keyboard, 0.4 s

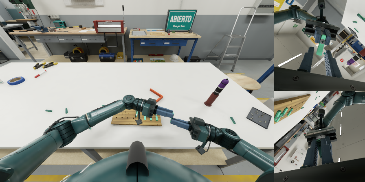R 170 397 232, -93 0 37, -32 -50 -81, 10. L 154 370 255, 93 -2 -36, 32 50 81, 27. Base. Head 0 42. Camera 547, 0 67 74, 100 0 0

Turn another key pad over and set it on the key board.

R> x10 L> d2 x27
